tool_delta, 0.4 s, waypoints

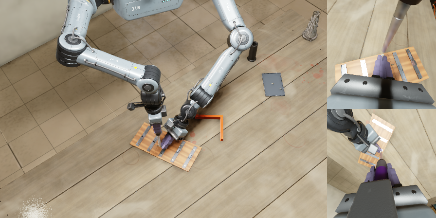R -118 1312 850, 1 100 0, 11 -1 -99, 33. L -100 1496 863, -57 71 -42, -59 0 81, 2. Base. Camera 1563, -6 81 58, 100 7 0

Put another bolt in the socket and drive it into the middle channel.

R500500499500500500467 L506501501500500500498 B500500500
